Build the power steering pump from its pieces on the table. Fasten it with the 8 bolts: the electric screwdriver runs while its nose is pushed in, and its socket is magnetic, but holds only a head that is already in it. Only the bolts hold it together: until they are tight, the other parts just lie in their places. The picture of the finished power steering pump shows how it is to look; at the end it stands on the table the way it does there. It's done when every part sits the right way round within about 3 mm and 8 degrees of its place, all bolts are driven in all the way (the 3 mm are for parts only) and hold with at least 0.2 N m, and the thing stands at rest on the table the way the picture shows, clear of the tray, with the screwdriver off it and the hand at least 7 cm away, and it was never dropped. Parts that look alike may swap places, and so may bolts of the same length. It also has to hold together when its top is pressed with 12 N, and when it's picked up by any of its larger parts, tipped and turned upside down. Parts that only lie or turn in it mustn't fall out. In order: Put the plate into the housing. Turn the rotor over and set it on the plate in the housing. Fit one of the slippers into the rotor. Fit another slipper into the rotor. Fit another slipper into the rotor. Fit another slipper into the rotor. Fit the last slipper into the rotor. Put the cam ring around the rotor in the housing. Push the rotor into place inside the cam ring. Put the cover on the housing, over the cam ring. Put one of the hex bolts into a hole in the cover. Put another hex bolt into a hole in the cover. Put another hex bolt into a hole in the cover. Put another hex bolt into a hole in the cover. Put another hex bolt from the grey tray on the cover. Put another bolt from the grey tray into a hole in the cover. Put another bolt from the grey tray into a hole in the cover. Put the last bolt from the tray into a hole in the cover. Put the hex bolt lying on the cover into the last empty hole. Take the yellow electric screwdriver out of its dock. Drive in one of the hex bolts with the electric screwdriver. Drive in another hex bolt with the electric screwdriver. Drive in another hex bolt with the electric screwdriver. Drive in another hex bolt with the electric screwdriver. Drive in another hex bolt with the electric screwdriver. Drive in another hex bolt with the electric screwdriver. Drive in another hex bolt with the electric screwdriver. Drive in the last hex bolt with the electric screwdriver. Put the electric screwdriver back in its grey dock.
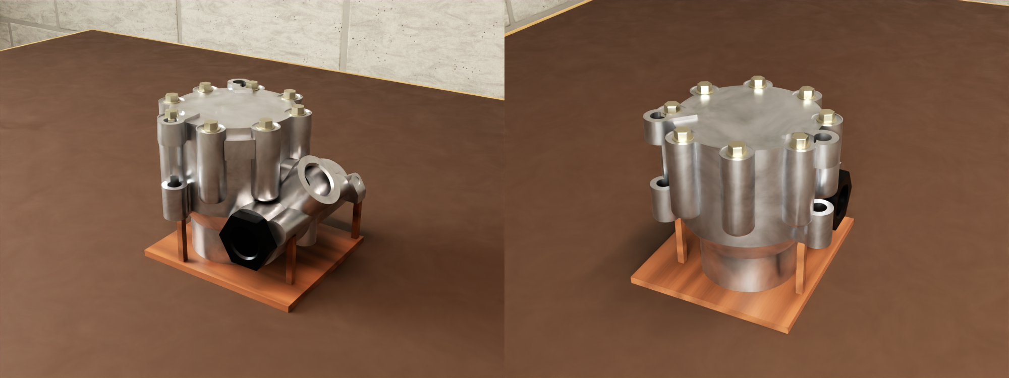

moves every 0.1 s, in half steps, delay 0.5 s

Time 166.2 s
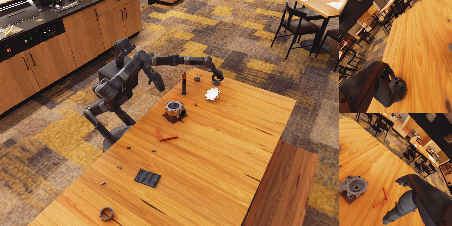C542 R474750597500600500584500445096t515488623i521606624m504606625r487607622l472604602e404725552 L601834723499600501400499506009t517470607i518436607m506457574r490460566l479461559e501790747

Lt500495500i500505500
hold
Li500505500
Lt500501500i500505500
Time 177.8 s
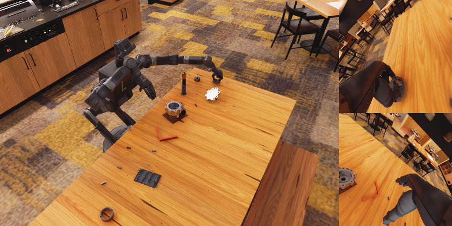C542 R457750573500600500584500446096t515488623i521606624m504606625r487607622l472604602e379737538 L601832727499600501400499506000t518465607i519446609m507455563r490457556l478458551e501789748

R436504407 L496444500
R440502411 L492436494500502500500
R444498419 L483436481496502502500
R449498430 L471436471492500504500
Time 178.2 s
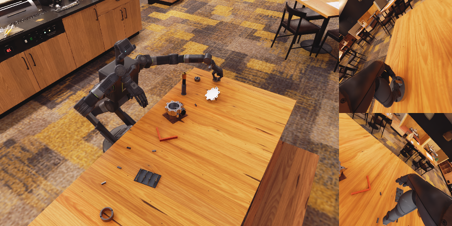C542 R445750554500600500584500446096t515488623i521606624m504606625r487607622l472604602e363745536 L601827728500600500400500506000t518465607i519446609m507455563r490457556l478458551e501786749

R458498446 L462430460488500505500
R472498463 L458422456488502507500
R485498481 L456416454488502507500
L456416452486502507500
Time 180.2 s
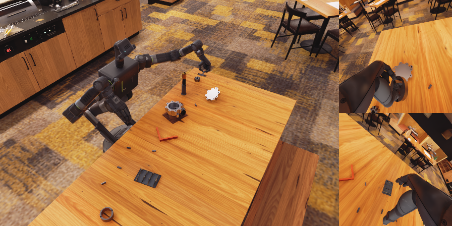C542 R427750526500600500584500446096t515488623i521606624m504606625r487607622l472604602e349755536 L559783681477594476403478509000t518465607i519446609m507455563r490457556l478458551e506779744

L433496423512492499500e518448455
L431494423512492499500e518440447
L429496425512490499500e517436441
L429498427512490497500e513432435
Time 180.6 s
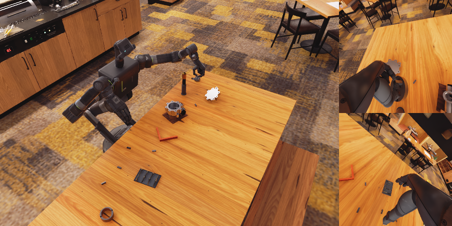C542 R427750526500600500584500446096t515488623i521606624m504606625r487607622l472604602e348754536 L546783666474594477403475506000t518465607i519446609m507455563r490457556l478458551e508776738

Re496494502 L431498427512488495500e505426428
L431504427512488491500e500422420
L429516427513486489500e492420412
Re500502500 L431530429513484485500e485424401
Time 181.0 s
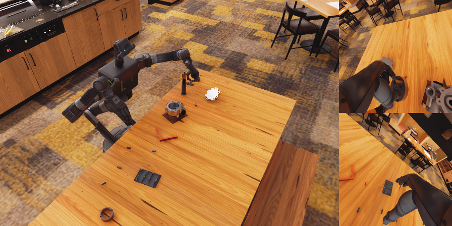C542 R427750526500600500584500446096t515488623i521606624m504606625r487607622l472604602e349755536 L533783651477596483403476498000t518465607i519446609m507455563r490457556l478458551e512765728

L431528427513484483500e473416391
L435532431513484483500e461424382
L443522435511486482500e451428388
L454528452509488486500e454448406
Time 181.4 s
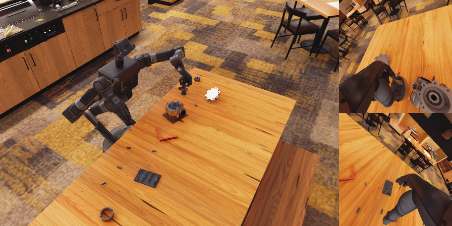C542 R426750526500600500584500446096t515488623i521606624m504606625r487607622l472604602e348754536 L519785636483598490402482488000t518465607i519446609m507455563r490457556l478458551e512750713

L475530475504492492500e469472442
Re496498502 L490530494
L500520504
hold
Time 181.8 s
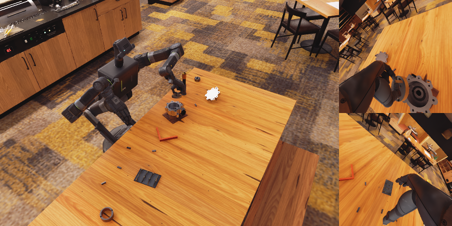C542 R426750525500600500584500446096t515488623i521606624m504606625r487607622l472604602e349755536 L507791622495600497403494476000t518465607i519446609m507455563r490457556l478458551e506735691

L498498504
Lt502479485
hold
hold
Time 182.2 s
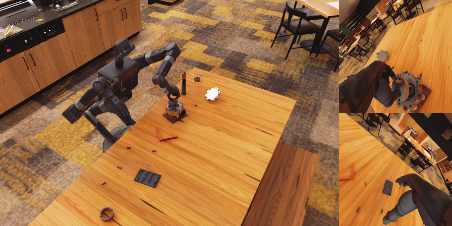C542 R426751525500600500584500446096t515488623i521606624m504606625r487607622l472604602e348754536 L503799617500600501404500472000t518465607i519447609m507455563r490457556l478458551e502732683

hold
hold
hold
hold
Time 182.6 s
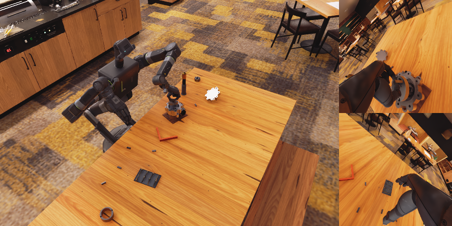C542 R426750525500600500584500446096t515488623i521606624m504606625r487607622l472604602e348754536 L503799617500600500404500472000t518465607i519447609m507455563r490457556l478458551e502732683

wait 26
Lt501479485
hold
hold
hold
hold
hold
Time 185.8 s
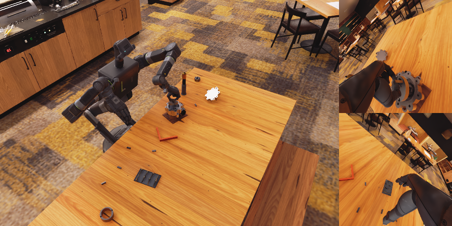C542 R426750525500600500584500446096t515488623i521606624m504606625r487607622l472604602e348754536 L503799617500600500404500472000t518465607i519447609m507455563r490457556l478458551e502732683

Li505521481
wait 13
L500500502502502498500
L500514502502508494500
L500528502502510492500
L498536502500508494500
L500536502500504496500
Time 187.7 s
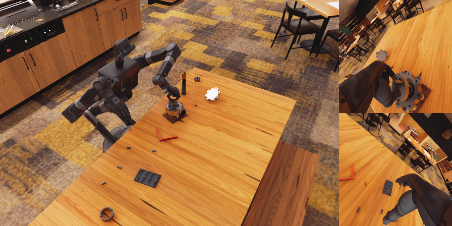C542 R426750525500600500584500446096t515488623i521606624m504606625r487607622l472604602e348754536 L503799617500600500404500472000t518465607i519446609m507455563r490457556l478458551e502732683

L500534502
L498530502
L498524502
L498518502
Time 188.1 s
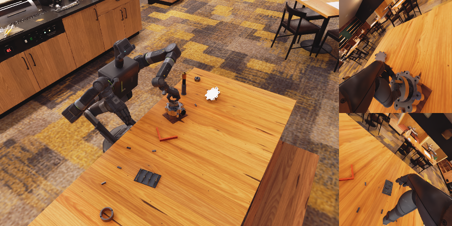C542 R426750525500600500584500446096t515488623i521606624m504606625r487607622l472604602e348754536 L503804617504600502403504477000t518465607i519446609m507455563r490457556l478458551e502734682

L500510502
L500506500
L502504498
L502504496
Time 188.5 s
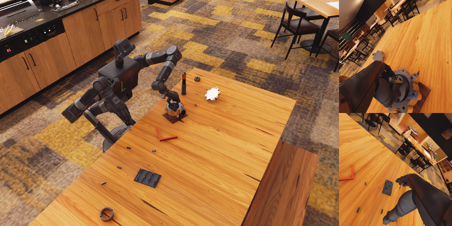C542 R426750525500600500584500446096t515488623i521606624m504606625r487607622l472604602e348754536 L503811617505600502403505478000t518465607i519446609m507455563r490457556l478458551e503738680

L502504496
L500504498
L500506498t502479486
L500506498
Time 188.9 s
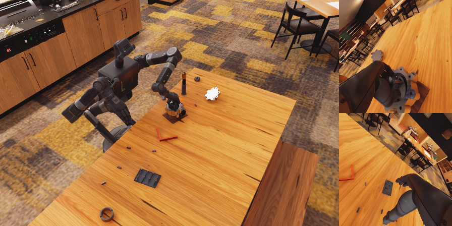C542 R426750526500600500584500446096t515488623i521606624m504606625r487607622l472604602e348754536 L503813616505600502403505478000t518465607i519446609m507455563r490457556l478458551e504739679

L500506498e496500492
L500504500
L498504500
hold
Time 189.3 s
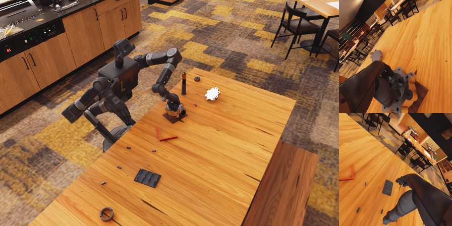C542 R426750525500600500584500446096t515488623i521606624m504606625r487607622l472604602e348754536 L503815615505600502403505478000t518465607i519447609m507455563r490457556l478458551e504740678

L500502502
hold
hold
hold
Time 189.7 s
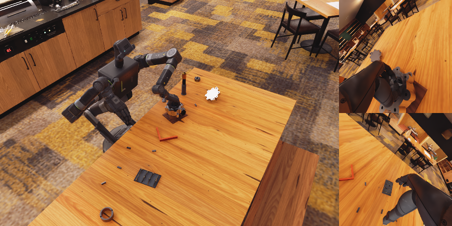C542 R426750525500600500584500446096t515488623i521606624m504606625r487607622l472604602e348754536 L503816614505600502403505478000t518465607i519447609m507455563r490457556l478458551e503741677

hold
hold
hold
hold
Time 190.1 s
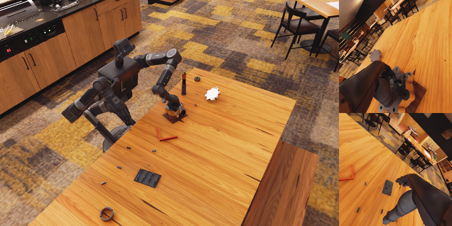C542 R426750525500600500584500446096t515488623i521606624m504606625r487607622l472604602e348754536 L504817614505600502403505478000t517465607i519447609m507455563r490457556l478458551e503741676

hold
hold
hold
Li505521482
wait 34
L500498504500496500500
L500498504500494498500
L500496506500492498500
L500496506500492498500
hold
hold
hold
hold
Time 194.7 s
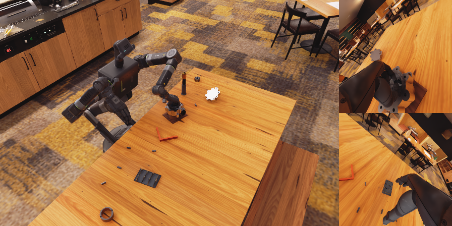C542 R426750525500600500584500446096t515488623i521606624m504606625r487607622l472604602e348754536 L504817615505600503403506474000t517465607i519447609m507455563r490457556l478458551e503741676

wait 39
L500496502500496500500
L500496502500494498500
L500496502
L500496502498498498500
hold
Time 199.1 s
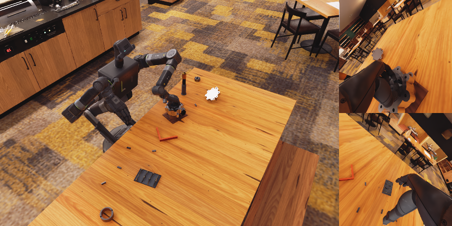C542 R426750525500600500584500446096t515488623i521606624m504606625r487607622l472604602e348754536 L504816615506600503404506472000t517465607i519447609m507455563r490457556l478458551e503741675

L500496502500498500500
hold
hold
hold
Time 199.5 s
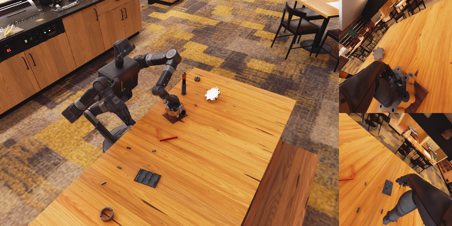C542 R426750525500600500584500446096t515488623i521606624m504606625r487607622l472604602e348754536 L504816615506600503405507470000t517465607i519447609m507455563r490457556l478458551e503741674

hold
hold
hold
hold
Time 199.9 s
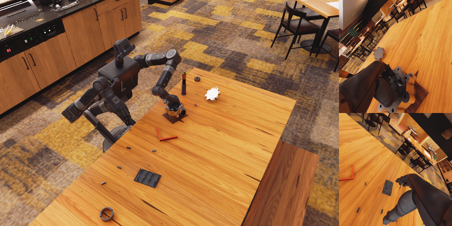C542 R426750525500600500584500446096t515488623i521606624m504606625r487607622l472604602e348754536 L504816615506600504405507469000t517465607i519447609m507455563r490457556l478458551e502741674

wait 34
L500498504t502483490i504517487
Lt500494497i501506496
Lt500501500i500499500
Lt500501500
Lt500502500i500498500
L498498502t500503500i500497500m500500501
Lt500506501i499493499m500501503r500501503l500501502
Lm500501506r500501505l500502505
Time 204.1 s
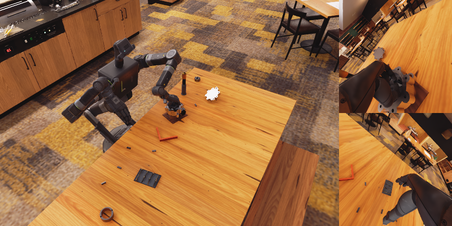C542 R426750525500600500584500446096t515488623i521606624m504606625r487607622l472604602e348754536 L504816615506600504405507469000t517466607i519446609m507455563r490457556l478458551e503741674

Lt501505500m500500506r500501505l500502506
Lt501505500m500500506r500501505l501502505
Lm500500505r500501505l500501504
Lm500500502r500501504
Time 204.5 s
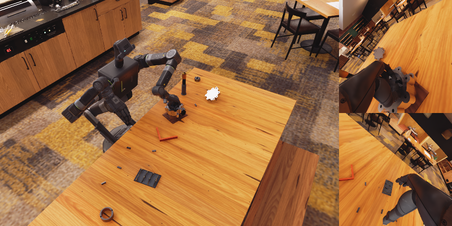C542 R426750526500600500584500446096t515488623i521606624m504606625r487607622l472604602e348754536 L504816615506600503405507469004t517467606i519442609m507456564r490457556l478458551e503741674

Lt502505501m499500502
Lr500501501
Lm500500502
hold
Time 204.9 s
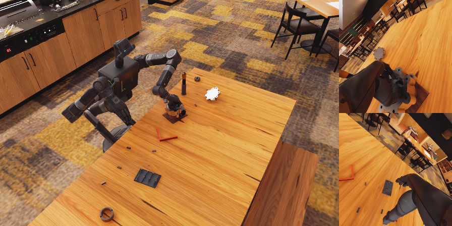C542 R426750526500600500584500446096t515488623i521606624m504606625r487607622l472604602e348754536 L504816615506600503405507468007t517469605i518438608m507456572r490459563l479461558e503741675

hold
Lt500501501
hold
Lt500500501
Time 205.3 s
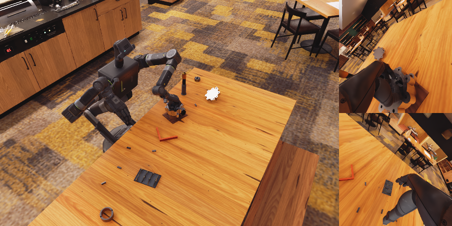C542 R426750525500600500584500446096t515488623i521606624m504606625r487607622l472604602e348754536 L504816615506600503405507469010t518472605i518438608m506457574r490460566l478461559e503741675

hold
Lt500500501
Lt500500501
hold
hold
Lt500499500
hold
hold
hold
hold
hold
Lt499500499
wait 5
Lt500500501
hold
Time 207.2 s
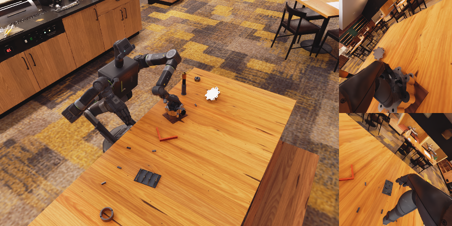C542 R426750525500600500584500446096t515488623i521606624m504606625r487607622l472604602e348754536 L504816615506600503405507469008t517470606i518438608m506456574r490460566l478461559e503741674

hold
hold
hold
hold
hold
hold
hold
hold
hold
hold
Lt500500499
hold
hold
hold
hold
Lt500500501
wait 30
Lt499501500
hold
hold
hold
hold
hold
hold
Lt500500501
hold
hold
Lt500500499
hold
hold
hold
L500496504
L500490504498500500500
L500482504t500500501
L502476504t500499501
L502470504t500498500
L502466502t500498500
L500472502
L500484502
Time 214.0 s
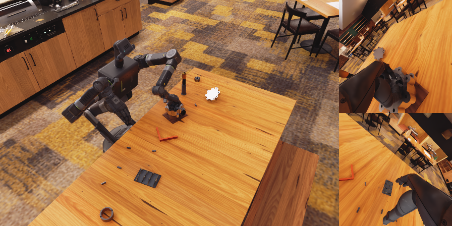C542 R426750525500600500584500446096t515488623i521606624m504606625r487607622l472604602e348754536 L504815615506600503405506469008t517470606i518438608m506456574r490460566l478461559e503741675

L500494504
hold
hold
hold
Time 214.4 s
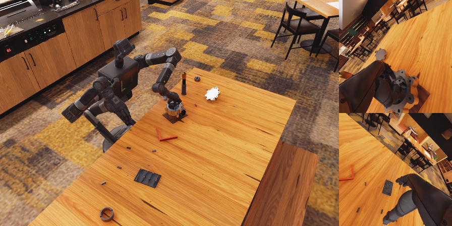C542 R426750526500600500584500446096t515488623i521606624m504606625r487607622l472604602e348754536 L504809615506600502405507469006t517468607i518438608m506456574r490460566l478461559e502738677

R500492504 L498494502
R498482506 L498482502e504504502
R498466506498500498500e506484498 L498466502e506504506
R496452508e508472498 L498452504498500498500
R498446506e510462500 L498446504e500490508
R498434504e504442504 L500434502
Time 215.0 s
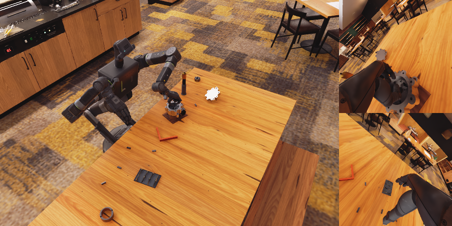C542 R426750525500600500584500446096t515488623i521606624m504606625r487607622l472604602e348754536 L504808615506600503405507469006t517468607i518438608m506456574r490460566l478461559e502738677

R500430502e502436506 L500432504e498486510
R502426502e502430506 L500426502
R502424502e502428504 L500426502e494476508
R502426502e502430504 L500428502
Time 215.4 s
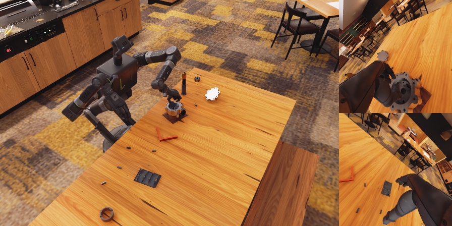C542 R426742526501600499584499446096t515488623i521606624m504606625r487607622l472604602e350748537 L504800615507600502405508469006t517468607i518438608m506456574r490460566l478461559e502735679

R500430502e502434502 L500434502500500502500e494480506
R502436502e504440498 L500436502
R502446502e504450496 L500448502e494488502
R502458502e504462494 L500460502
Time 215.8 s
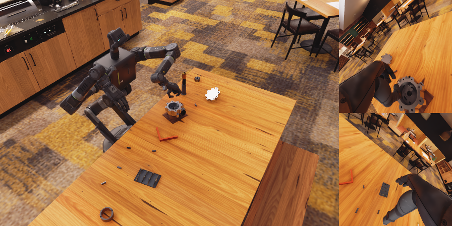C542 R426728526501600500584499446096t515488623i521606624m504606625r487607622l472604602e350734538 L504785615507600502405507469006t517468607i518438608m506456574r490460566l478461559e501730681

R500472502 L500474502500500500500
R502486502500500502500
hold
L500496502500500500500
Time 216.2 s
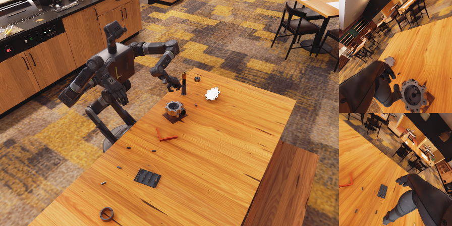C542 R426715526501600500584499446096t515488623i521606624m504606625r487607622l472604602e351723539 L504773615506600502405507469006t517468607i518438608m506456574r490460566l478461559e500724682

hold
hold
hold
R498496504
